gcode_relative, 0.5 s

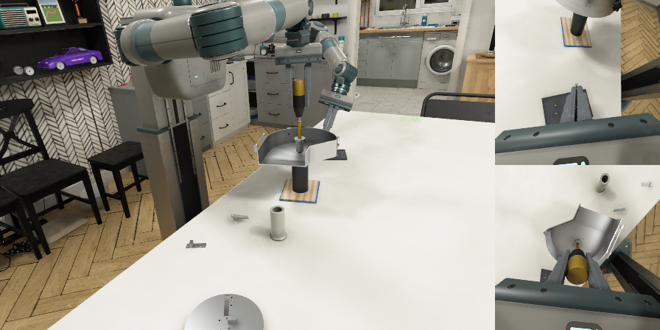R 495 -24 302, 0 1 -100, -89 -46 -1, 36. L 469 257 103, -10 -56 -82, -91 -27 30, 2. Base. Camera 925 -927 563, -52 74 -42, 83 55 -8

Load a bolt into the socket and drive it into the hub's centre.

T1 G91 G1 X1.0 Y0.0 Z-2.0 A0.0 B0.0 C0.0 S0.2
T2 G91 G1 X-5.9 Y-19.3 Z46.7 A-23.5 B-10.1 C-7.8 S0.0
